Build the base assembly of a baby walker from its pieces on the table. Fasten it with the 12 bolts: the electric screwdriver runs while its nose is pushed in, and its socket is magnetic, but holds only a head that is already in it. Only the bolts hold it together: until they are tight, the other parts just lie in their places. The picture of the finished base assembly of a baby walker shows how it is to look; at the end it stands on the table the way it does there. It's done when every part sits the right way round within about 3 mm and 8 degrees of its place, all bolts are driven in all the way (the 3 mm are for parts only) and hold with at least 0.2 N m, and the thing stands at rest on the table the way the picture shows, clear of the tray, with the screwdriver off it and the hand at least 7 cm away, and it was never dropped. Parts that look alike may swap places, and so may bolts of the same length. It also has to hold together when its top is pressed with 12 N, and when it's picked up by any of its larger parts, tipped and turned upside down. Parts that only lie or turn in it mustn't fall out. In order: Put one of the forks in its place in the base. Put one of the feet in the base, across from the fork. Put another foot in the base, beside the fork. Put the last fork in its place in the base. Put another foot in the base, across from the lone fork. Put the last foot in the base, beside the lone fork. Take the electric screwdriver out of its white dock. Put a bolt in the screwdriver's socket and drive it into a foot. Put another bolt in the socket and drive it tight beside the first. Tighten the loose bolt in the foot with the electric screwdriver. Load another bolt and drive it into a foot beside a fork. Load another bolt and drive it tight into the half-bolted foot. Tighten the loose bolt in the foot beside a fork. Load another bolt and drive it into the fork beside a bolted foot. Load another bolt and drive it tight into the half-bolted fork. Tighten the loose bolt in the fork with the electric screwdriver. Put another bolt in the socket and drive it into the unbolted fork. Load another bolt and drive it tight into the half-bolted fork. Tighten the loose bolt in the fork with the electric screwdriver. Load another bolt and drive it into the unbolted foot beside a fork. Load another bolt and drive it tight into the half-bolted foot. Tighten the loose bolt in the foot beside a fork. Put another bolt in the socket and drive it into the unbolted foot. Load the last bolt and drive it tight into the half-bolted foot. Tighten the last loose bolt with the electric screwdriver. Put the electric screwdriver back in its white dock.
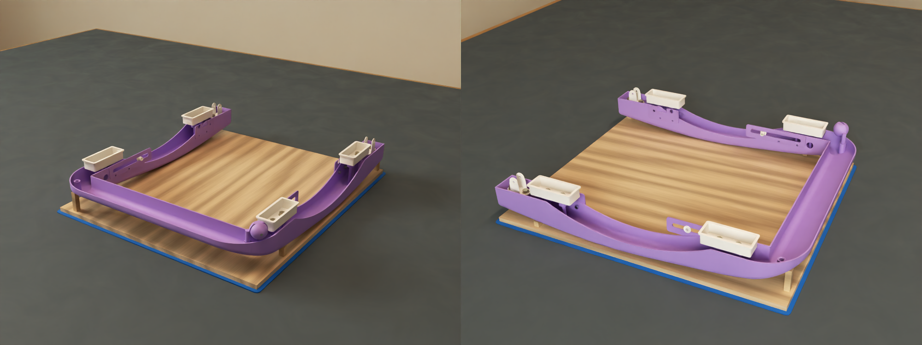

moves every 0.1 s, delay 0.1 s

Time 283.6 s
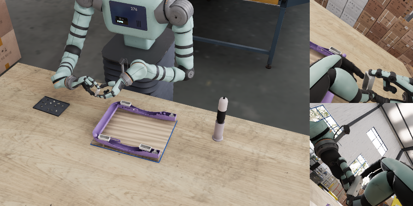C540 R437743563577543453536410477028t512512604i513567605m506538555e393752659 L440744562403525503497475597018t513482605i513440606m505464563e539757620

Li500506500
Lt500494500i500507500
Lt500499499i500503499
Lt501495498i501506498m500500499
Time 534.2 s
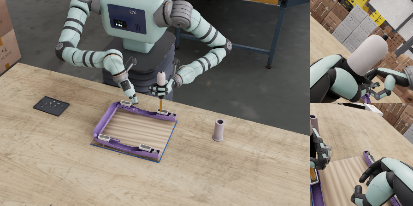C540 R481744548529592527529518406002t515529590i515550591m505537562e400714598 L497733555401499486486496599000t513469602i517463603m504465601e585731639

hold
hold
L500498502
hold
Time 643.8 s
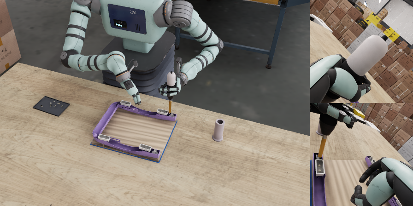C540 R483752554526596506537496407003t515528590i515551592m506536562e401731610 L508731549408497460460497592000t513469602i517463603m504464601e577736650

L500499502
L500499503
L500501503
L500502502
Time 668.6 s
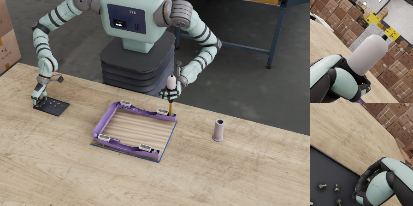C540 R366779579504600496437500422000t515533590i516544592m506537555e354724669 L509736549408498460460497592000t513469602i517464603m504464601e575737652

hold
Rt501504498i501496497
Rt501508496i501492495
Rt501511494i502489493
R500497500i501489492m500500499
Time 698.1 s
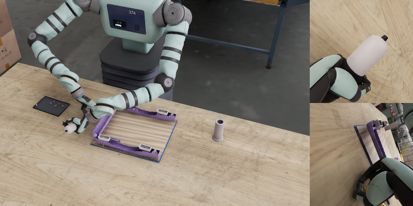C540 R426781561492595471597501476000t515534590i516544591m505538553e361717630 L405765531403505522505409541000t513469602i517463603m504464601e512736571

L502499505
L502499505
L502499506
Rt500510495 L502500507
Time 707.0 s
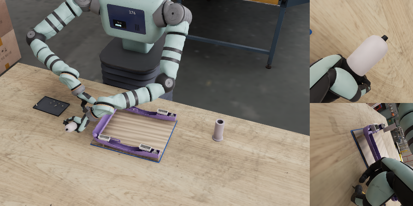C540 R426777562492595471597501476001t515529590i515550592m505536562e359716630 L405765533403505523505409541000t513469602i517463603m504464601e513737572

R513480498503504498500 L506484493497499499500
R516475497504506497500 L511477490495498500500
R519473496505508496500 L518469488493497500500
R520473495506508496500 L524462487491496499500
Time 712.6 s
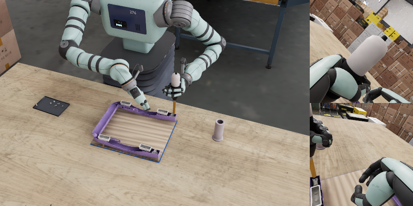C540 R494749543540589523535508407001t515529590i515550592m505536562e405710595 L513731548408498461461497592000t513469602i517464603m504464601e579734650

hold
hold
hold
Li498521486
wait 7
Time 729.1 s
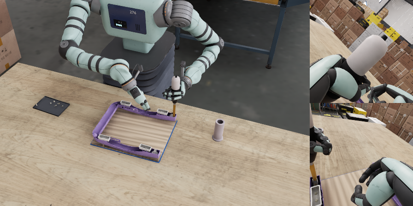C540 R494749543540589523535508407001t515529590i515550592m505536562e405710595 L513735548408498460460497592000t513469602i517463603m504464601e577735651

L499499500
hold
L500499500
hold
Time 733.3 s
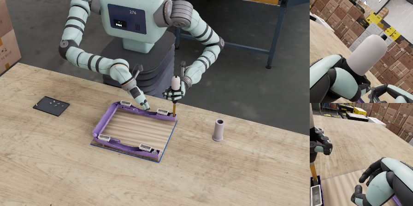C540 R493749543540589523536508407001t515529590i515550592m505536562e405710595 L513735547408499460460497592000t513469602i517463603m504464601e578735651

R488499505498495499500 L499500501
R482499506498492499500 L500501501
R476500508497490499500 L500502501499500501500
R473501509497489499500 L500503501
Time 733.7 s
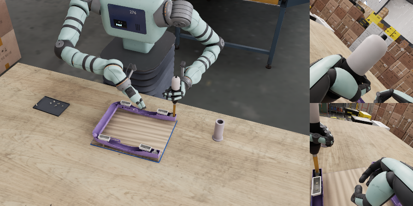C540 R487749545538589524544505410001t515529590i515550592m505536562e400711597 L513736548408499460460497592000t513469602i517463603m504464601e578735651

R473501509497488499500 L500503501
R474500509497488500500 L501502501500500501500
R474500510497488500500 L501502500
R473501509497488499500
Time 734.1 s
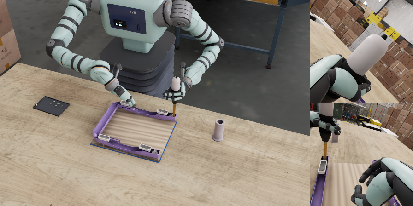C540 R475750549535590525559500420001t515529590i515550592m505536562e389712601 L513736548408498460461497592000t513469602i517463603m504464601e577735651

R473502509497488499500 L500502501
R473503509497488499500
R472503509497487499500 L500502501
R472503509497487500500 L500502501499500502500
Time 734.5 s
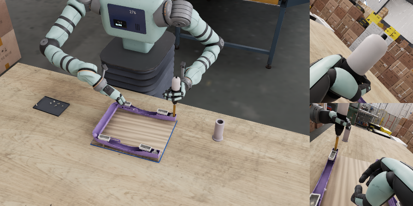C540 R463751553531591527573495432001t515529590i515550592m505536562e381714607 L513737548408499461461497592000t513469602i517463603m504464601e578735651

R472504510497488500500
R473505510497488499500
R473505509497488499500
R473504508496488500500
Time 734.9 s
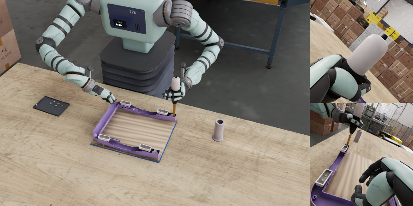C540 R450754557527592527584490447001t515529590i515550592m505536562e374716613 L513737548408499461461497592000t513469602i517463603m504464601e577735651

R474505508497488500500
R474505509497488500500
R474505509497488500500
R474504509497488500500 L501501500
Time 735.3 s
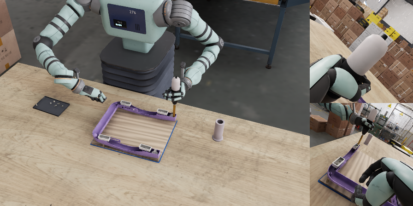C540 R437757561522594526593487466001t515529590i515550592m505536562e369717618 L513737548408498461461497592000t513469602i517463603m504464601e577735651

R473505509497488500500
R473506509497488499500
R473505509497488499500
R473505509497488500500 L500501500
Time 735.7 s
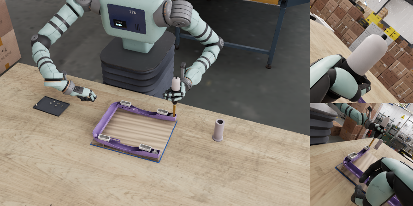C540 R426759565520595525597485482001t515529590i515550592m505536562e367717621 L513737548408498461461497592000t513469602i517463603m504464601e577735651

R473506510496488500500
R473506510496488500500
R474506509497488500500
R474506508497488500500
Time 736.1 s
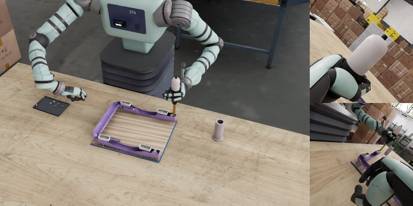C540 R414762569516596522599483502001t515529590i515550592m505536562e364717624 L513737548408498461461497592000t513469602i517463603m504464601e577735651

R473505508497488500500 L501502500
R473506509497488500500
R474507509497488500500 L501501501
R474508509497488500500
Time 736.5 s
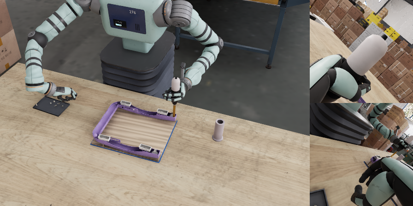C540 R401766572513597520596483520001t515529590i515550592m505536562e362715626 L513737548408498461461497592000t513469602i517463603m504464601e577735651

R474509509496488500500 L501502501
R474509509496488500500
R474509510497488500500 L501501501
R474509510497488500500
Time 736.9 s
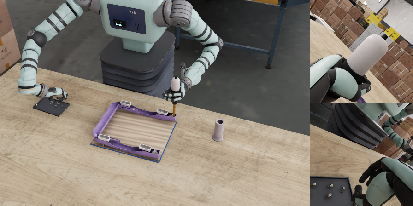C540 R389770576511598517591484539001t515529590i515550592m505536562e361715627 L513737548408498460460497592000t513469602i517463603m504464601e577735651

R475508510497489500500 L501500500500500501500
R477508509497489500500 L501499500
R481507509497491500500 L501498500500500501500
R486505508498494501500 L501497501
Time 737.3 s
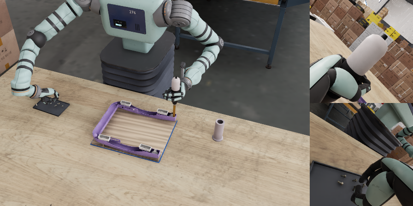C540 R378775580509599513583485554001t515529590i515550592m505536562e360715628 L513737548408499461461497592000t513469602i517463603m504464601e577735651

R492504506499497501500 L501497501
R498503503
L500499500500500500500
hold
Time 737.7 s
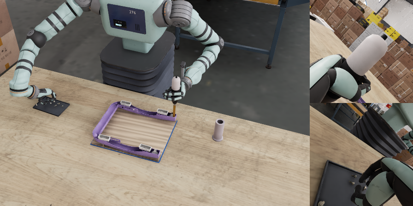C540 R375777582508599512581486557001t515529590i515550592m505536562e360716629 L513736548408499461461497592000t513469602i517463603m504464601e578735651

R500498501
hold
hold
hold
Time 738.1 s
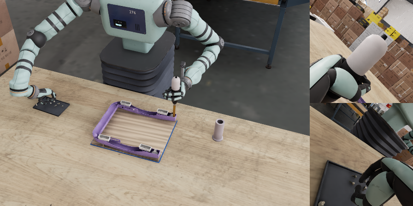C540 R375777582508599513581486557001t515529590i515550592m505536562e360716629 L513736548408499461461497592000t513469602i517463603m504464601e578735651

hold
hold
hold
hold
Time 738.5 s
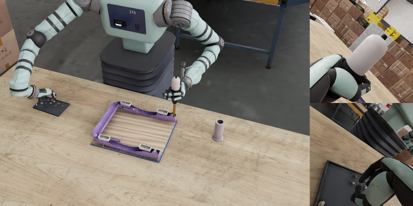C540 R375777582508599513581486557001t515529590i515550592m505536562e360716629 L513736548408499461461497592000t513469602i517463603m504464601e578735651

hold
hold
hold
hold
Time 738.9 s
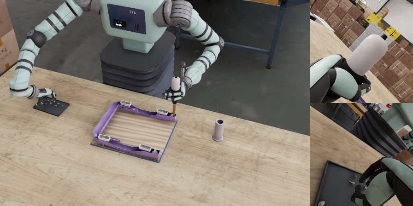C540 R375777582508599513581486557001t515529590i515550592m505536562e360716629 L513736548408499461461497592000t513469602i517463603m504464601e578735651

hold
hold
hold
hold
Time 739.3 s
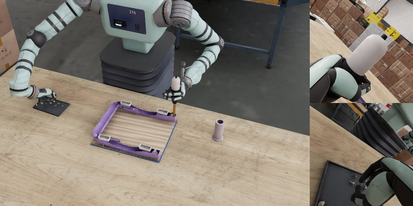C540 R375777582508599513581486557001t515529590i515550592m505536562e360716629 L513736548408499461461497592000t513469602i517463603m504464601e578735651

hold
hold
hold
hold
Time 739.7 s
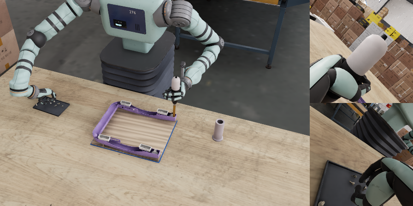C540 R375777582508599513581486557001t515529590i515550592m505536562e360716629 L513736548408499461461497592000t513469602i517463603m504464601e578735651

hold
hold
hold
hold
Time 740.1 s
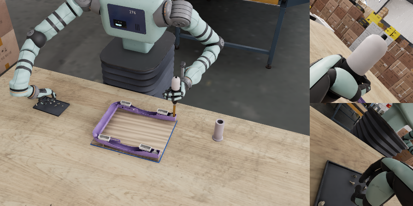C540 R375777582508599513581486557001t515529590i515550592m505536562e360716629 L513736548408499461461497592000t513469602i517463603m504464601e578735651

hold
hold
hold
hold
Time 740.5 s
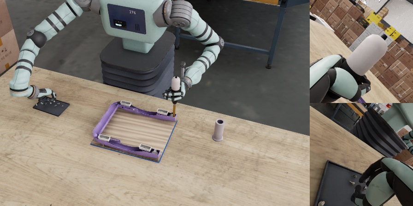C540 R375777582508599513581486557001t515529590i515550592m505536562e360716629 L513736548408499461461497592000t513469602i517463603m504464601e578735651

hold
hold
hold
hold
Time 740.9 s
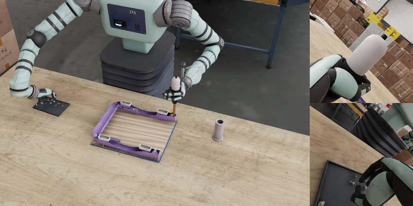C540 R375777582508599513581486557001t515529590i515550592m505536562e360716629 L513736548408499461461497592000t513469602i517463603m504464601e578735651

hold
hold
hold
Lt505482492
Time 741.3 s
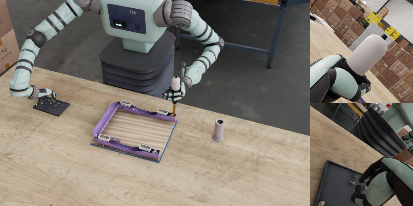C540 R375777582508599513581486557001t515529590i515550592m505536562e360716629 L513736548408499461461497592000t513469602i517463603m504464601e578735651

hold
R501499501 L501498501
R501499503 Lt506483493
R500500506 L501496501
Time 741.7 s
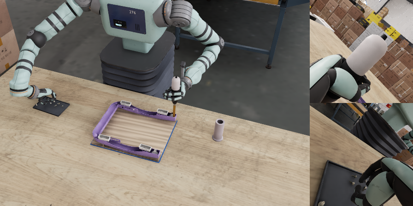C540 R375777582508599513581486557001t515529590i515550592m505536562e360716629 L513736548408499461461497592000t512468601i517463603m503464601e578735651

R499502508 L501493501
R498504508 L501489502
R499505506 L500487502
R500504503 L498487502
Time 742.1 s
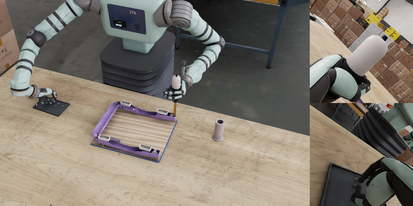C540 R375778585508599513581486557001t515529590i515550592m505536562e359717632 L514734548408498461461497592000t512468602i517463603m503464601e579734651

R500503501 L497491502500500500500
R500503501 L494494503
R501502501 L491496504
R501501501 L492499504
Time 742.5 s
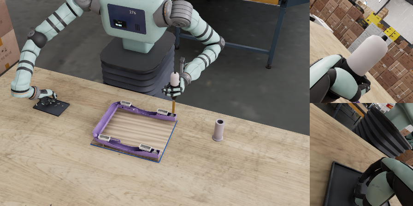C540 R375780585508599513581486557001t515529590i515550592m505536562e360718632 L511731548408498460461497592000t512468602i517463603m503464601e579734651

R500501501 L495502503
L497504502
Rt500499501 L499505502
Ri500501500 L500505501
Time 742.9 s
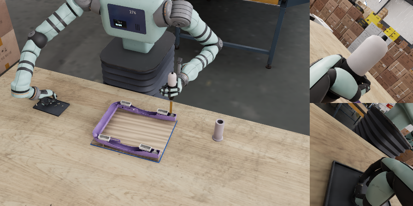C540 R375781585508599512581486557001t515529590i515550592m505536562e360718631 L509732549408498460461497592000t512468602i517463603m503464601e576736651

Ri499501500 L500503501
Rt499498501 L500501501
hold
hold
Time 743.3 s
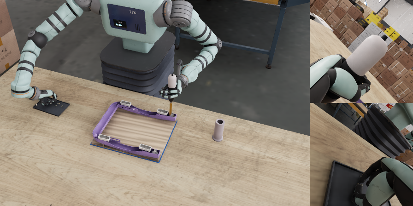C540 R375781585508599512581486557001t515529590i515551591m505536562e360718631 L509734549408498461461497592000t512468602i517463603m503464601e575736652

Rt499498502
hold
Rt499497502
hold
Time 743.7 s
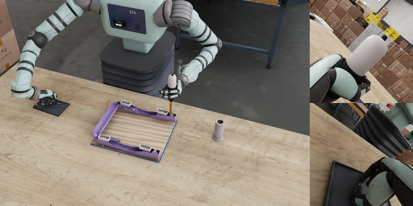C540 R375781585508599512581486557002t515529590i515551591m505536562e360718632 L509734549408498461461497592000t512468602i517463603m503464601e575736652

hold
hold
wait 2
Rt499496502
hold
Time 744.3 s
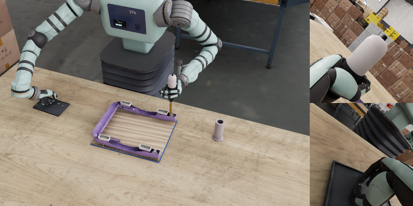C540 R375781585508599512581486557002t515529590i515551592m505536562e360718632 L509734549408498461461497592000t512468602i517463603m503464601e575736652

hold
hold
hold
hold
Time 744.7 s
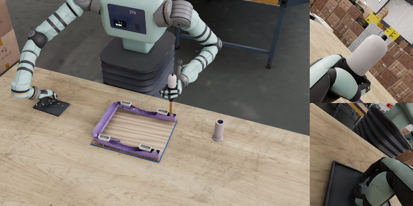C540 R375781585508599512581486557002t515529590i515551592m505536562e360718632 L509734549408498461461497592000t512468602i517463603m503464601e575736652

Rt499496503
hold
Rt499495503
hold
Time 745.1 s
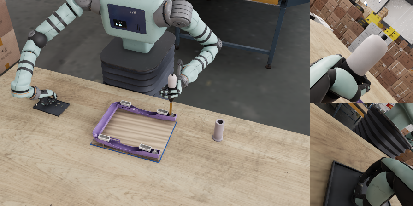C540 R375781585508599512581486557002t515529591i515551592m505536562e360718632 L509734549408498461461497592000t512468602i517463603m503464601e575736652

Li498521486
hold
hold
hold
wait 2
